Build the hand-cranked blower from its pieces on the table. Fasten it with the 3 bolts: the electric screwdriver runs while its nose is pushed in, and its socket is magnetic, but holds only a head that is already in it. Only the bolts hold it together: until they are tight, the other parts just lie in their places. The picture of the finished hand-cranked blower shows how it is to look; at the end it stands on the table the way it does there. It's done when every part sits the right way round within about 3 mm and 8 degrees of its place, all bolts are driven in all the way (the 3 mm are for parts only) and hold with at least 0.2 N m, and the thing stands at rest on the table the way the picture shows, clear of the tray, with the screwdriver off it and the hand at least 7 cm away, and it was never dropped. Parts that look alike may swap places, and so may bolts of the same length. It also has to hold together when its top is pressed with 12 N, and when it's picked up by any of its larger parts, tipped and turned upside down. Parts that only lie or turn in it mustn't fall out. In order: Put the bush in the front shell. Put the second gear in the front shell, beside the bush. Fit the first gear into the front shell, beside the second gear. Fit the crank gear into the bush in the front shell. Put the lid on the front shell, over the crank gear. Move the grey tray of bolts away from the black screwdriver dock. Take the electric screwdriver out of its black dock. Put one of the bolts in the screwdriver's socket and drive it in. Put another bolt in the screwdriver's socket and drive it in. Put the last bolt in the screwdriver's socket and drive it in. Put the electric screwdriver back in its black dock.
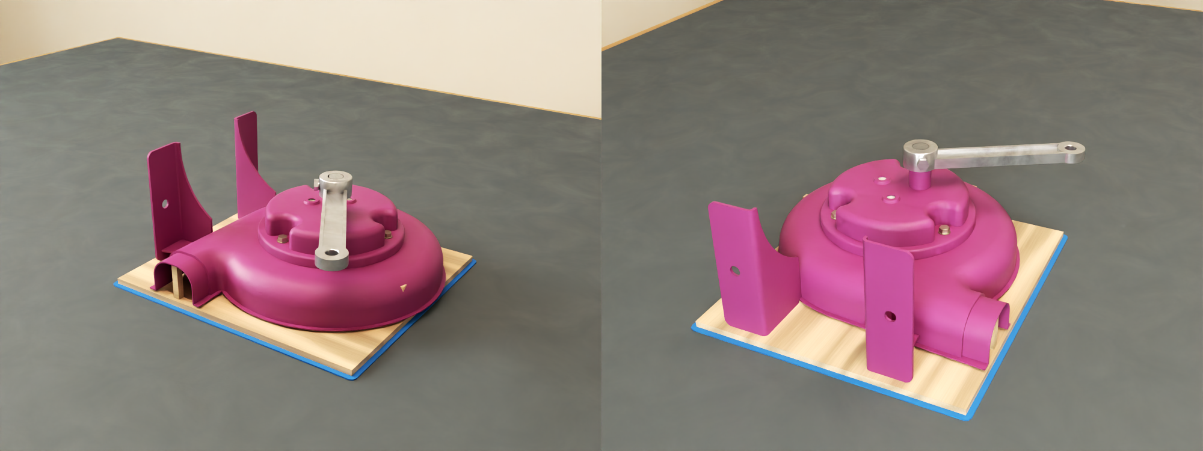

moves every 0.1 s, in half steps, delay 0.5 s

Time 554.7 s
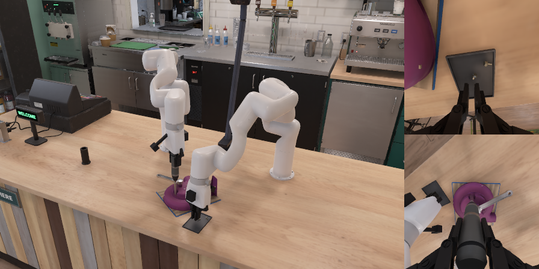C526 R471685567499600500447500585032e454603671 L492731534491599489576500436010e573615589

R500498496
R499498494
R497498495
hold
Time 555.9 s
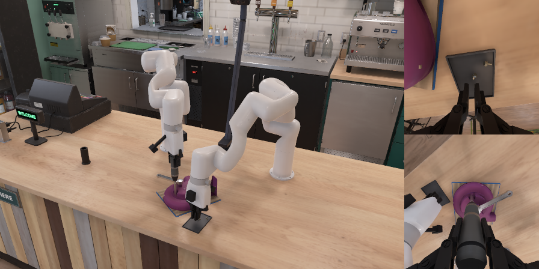C526 R470685566501600502447499585032e453604669 L492731534491599489576500436010e573615589

R495500503
R496500502
R499500503
R500500504
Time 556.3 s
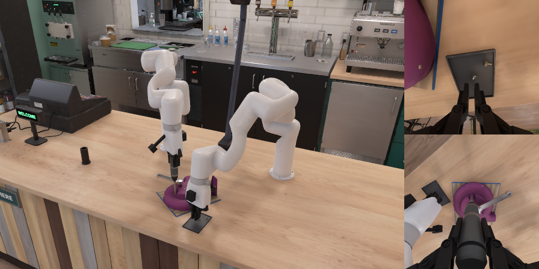C526 R470685566502600501447500585032e453603670 L492731534491599489576500436010e573615589

R500502504
R501502502
R504502503
R505502502
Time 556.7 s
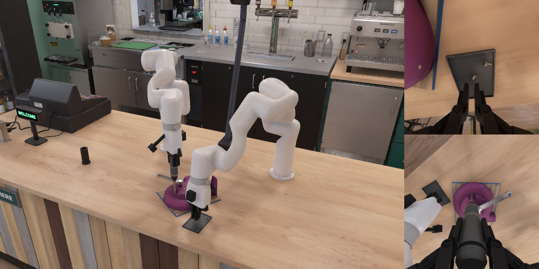C526 R469685567502600500447501585032e453603671 L492731534491599489576500436010e573615589

hold
R504500500
R504502498
R503502496
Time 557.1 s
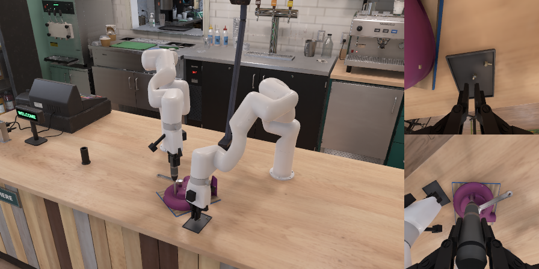C526 R470685567501600499447501585032e454603672 L492731534491599489576500436010e573615589

R501500497
hold
R500500500499504498500
hold
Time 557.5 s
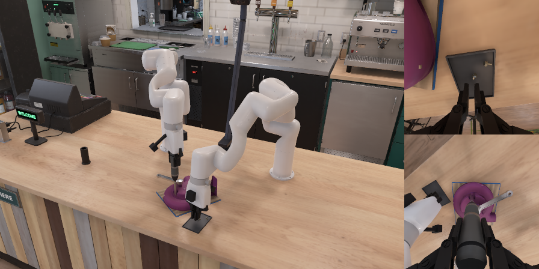C526 R470685567500600499447500585032e454603672 L492731534491599489576500436010e573615589

R499500498499498498500
R499500498500492500500
R500500500
R502500499500502500500
